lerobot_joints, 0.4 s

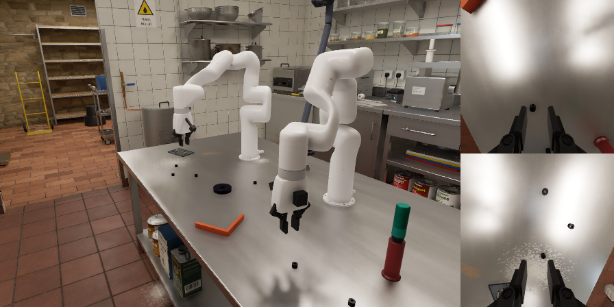R joints 44 -13 -48 138 -12 52 -95, 453 -367 160, -1 0 -100, 99 17 -1, 30. L joints 15 8 -37 130 6 44 -125, 480 494 113, 0 0 -100, -99 15 0, 30. Camera 1022 1076 584, -48 -82 -31, -86 51 -2
{"right_j1.pos": 44.2, "right_j2.pos": -13.3, "right_j3.pos": -48.3, "right_j4.pos": 138.1, "right_j5.pos": -12.4, "right_j6.pos": 51.9, "right_j7.pos": -95.1, "right_grip.pos": 34, "left_j1.pos": 14.8, "left_j2.pos": 7.6, "left_j3.pos": -36.5, "left_j4.pos": 130.1, "left_j5.pos": 6.5, "left_j6.pos": 44.3, "left_j7.pos": -124.6, "left_grip.pos": 34}

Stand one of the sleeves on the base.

{"right_j1.pos": 42.7, "right_j2.pos": -4.5, "right_j3.pos": -51.2, "right_j4.pos": 138.1, "right_j5.pos": -4.8, "right_j6.pos": 45.0, "right_j7.pos": -87.4, "right_grip.pos": 34, "left_j1.pos": 8.6, "left_j2.pos": 21.3, "left_j3.pos": -34.8, "left_j4.pos": 124.6, "left_j5.pos": 19.0, "left_j6.pos": 39.1, "left_j7.pos": -122.7, "left_grip.pos": 34}
